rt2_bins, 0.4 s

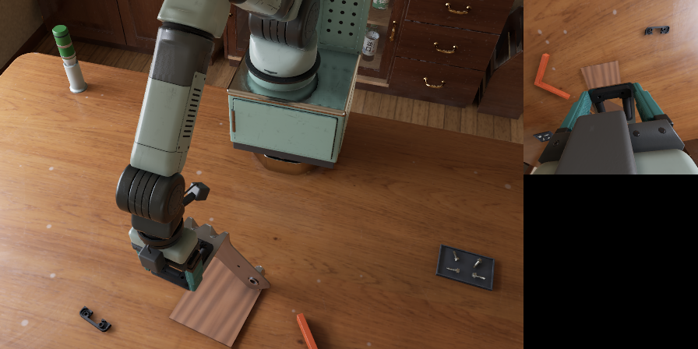R 516 -91 198, -3 0 -100, -18 -98 1, 78. Camera 923 170 1002, -62 -16 -77, -26 96 1

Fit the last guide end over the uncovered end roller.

0 128 128 133 128 128 128 43
